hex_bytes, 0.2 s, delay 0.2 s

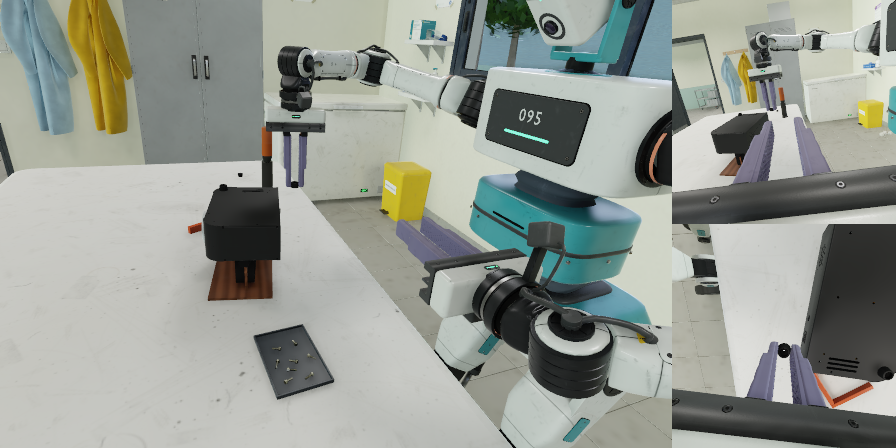R -79 296 888, 1 100 0, -99 1 -16, 18. L 130 233 514, -35 0 94, 94 0 35, 30. Base. Camera 1257, 3 41 91, 100 -6 0

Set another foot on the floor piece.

7B68E685280380789EFFD800800800800800800C4D800800800
